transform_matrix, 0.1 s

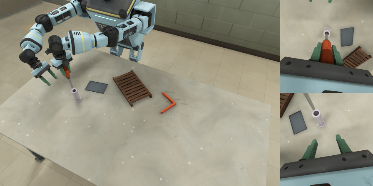R 651 -145 164, 0 61 -79, 100 0 0, 56. L 623 -8 275, 1 0 -100, -98 18 0, 29. Base. Camera 1222 778 1118, -58 -28 -76, -43 90 0
right matrix: 0.005 1.000 -0.002 0.651 0.790 -0.003 0.613 -0.145 0.613 -0.005 -0.790 0.164; gripper: 0.056
left matrix: -0.184 -0.983 0.005 0.623 -0.983 0.184 0.001 -0.008 -0.002 -0.005 -1.000 0.275; gripper: 0.029
base: 0.000 0.000 0.000

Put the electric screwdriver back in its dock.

right matrix: 0.002 1.000 0.000 0.650 0.789 -0.002 0.614 -0.145 0.614 -0.001 -0.789 0.164
left matrix: -0.183 -0.983 0.005 0.622 -0.983 0.183 0.001 -0.006 -0.002 -0.005 -1.000 0.267; gripper: 0.000
